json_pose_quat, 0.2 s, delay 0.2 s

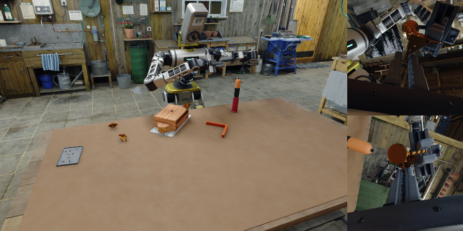R 386 105 1103, -17 98 -9, -52 -1 85, 3. L 339 125 1123, -15 -98 -9, 85 -18 49, 13. Base. Camera 1609 -569 1407, -86 25 -44, 28 96 0
{"right": {"position": [0.386, 0.105, 1.103], "rotation": [0.125, -0.257, 0.693, 0.662], "gripper": 0.003}, "left": {"position": [0.339, 0.125, 1.123], "rotation": [0.555, 0.667, 0.321, -0.381], "gripper": 0.013}, "base": [0.000, 0.000, 0.000]}

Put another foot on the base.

{"right": {"position": [0.386, 0.102, 1.102], "rotation": [0.121, -0.254, 0.695, 0.662], "gripper": 0.000}, "left": {"position": [0.345, 0.149, 1.125], "gripper": 0.015}}
